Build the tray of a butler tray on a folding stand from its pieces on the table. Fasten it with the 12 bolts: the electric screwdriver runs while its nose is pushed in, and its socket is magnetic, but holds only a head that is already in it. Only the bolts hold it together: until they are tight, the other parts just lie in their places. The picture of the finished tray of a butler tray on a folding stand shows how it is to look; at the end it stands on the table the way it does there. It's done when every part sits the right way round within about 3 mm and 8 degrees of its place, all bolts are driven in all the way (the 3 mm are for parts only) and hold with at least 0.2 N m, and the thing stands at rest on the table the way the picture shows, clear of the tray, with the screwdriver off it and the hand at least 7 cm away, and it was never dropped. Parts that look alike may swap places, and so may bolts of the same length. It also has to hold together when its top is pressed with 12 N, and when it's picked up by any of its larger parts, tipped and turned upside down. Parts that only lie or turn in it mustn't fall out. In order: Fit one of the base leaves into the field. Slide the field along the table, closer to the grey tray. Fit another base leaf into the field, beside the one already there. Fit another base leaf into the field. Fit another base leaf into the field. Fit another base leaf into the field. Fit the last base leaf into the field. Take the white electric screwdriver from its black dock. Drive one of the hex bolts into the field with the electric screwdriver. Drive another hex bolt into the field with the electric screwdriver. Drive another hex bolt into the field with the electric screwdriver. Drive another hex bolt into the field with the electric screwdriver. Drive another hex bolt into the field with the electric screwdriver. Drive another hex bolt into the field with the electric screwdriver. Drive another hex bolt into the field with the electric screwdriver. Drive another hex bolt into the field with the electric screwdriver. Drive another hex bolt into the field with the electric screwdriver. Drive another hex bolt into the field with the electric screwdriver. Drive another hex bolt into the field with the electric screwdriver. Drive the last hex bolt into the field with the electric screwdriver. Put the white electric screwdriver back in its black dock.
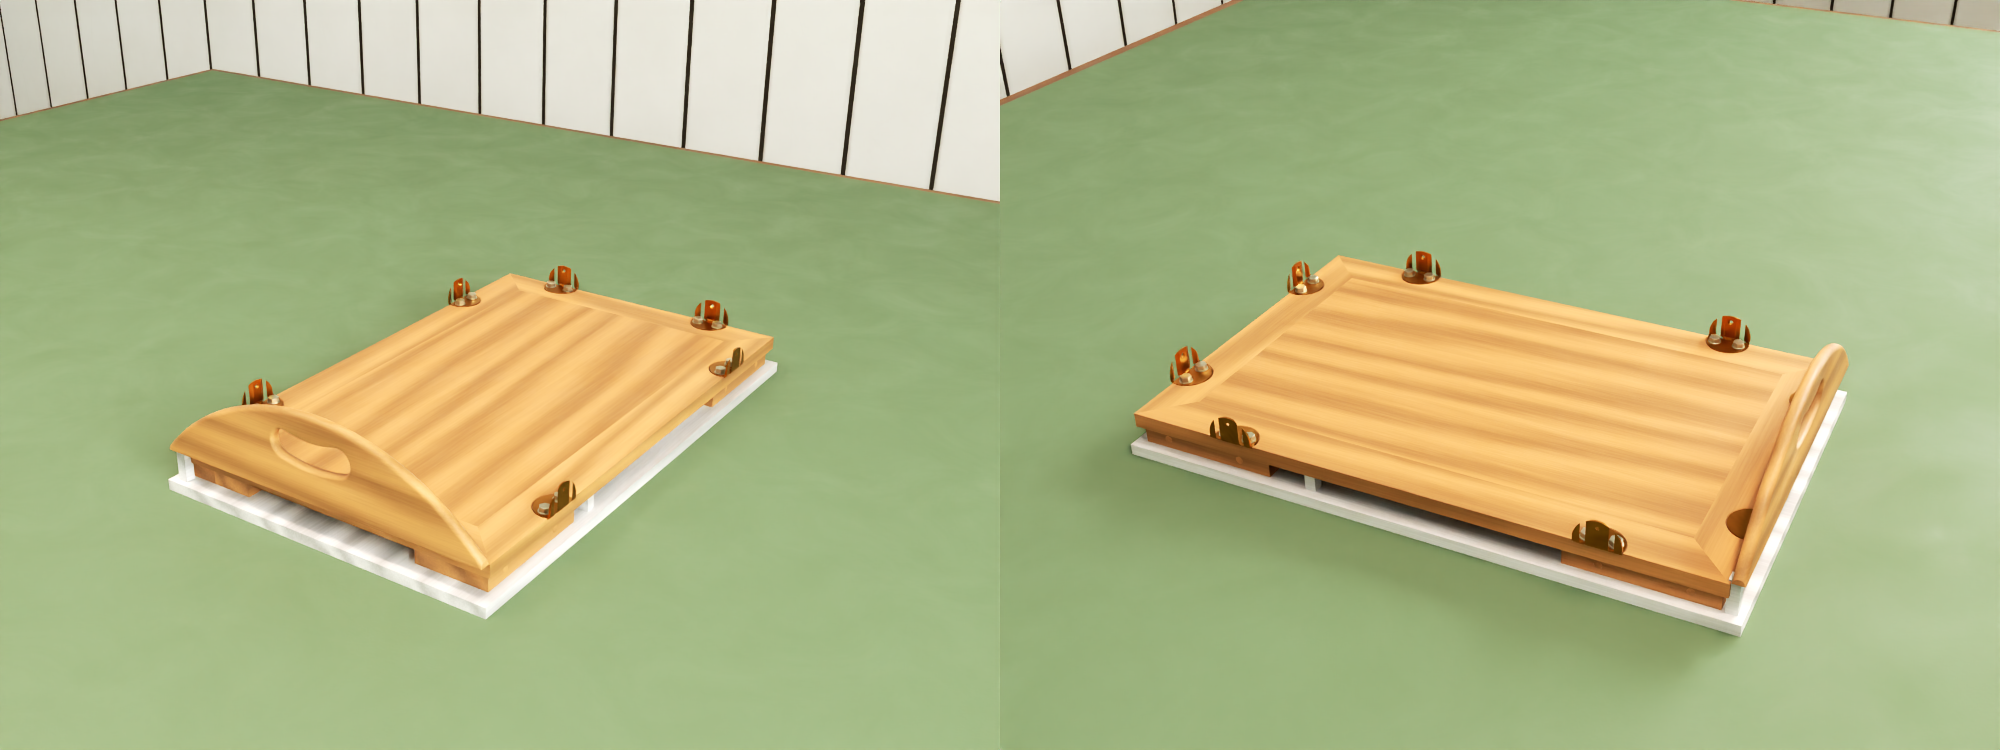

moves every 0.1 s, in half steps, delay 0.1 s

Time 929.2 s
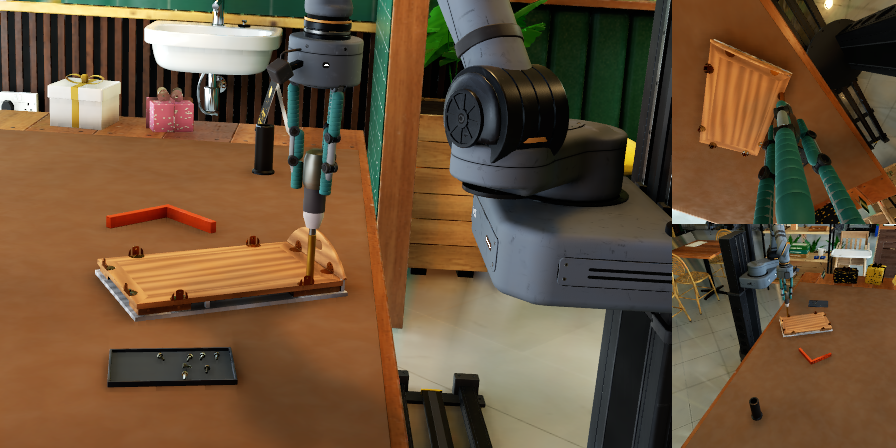C516 R497588606498600503600502504037e526488559

hold
hold
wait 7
R500502500
R500496497
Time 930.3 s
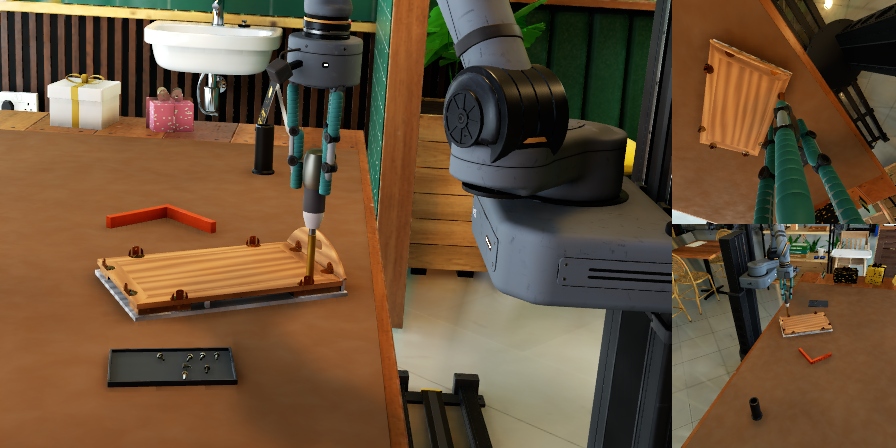C516 R497588607498600502600502503037e525488559

R499494499500498497500
R500494500499496499500
R501492501499494499500
R503492500500492500500
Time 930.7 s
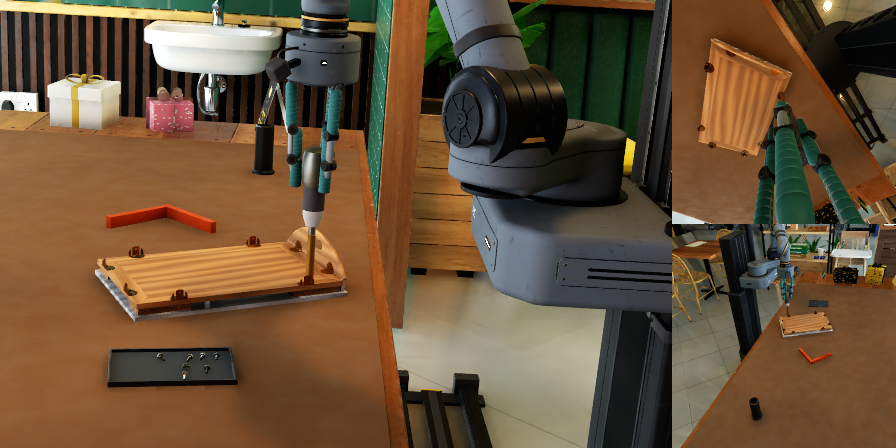C516 R497588606499600502600501504037e525488559

hold
R501498499500502500500
R500498500
hold
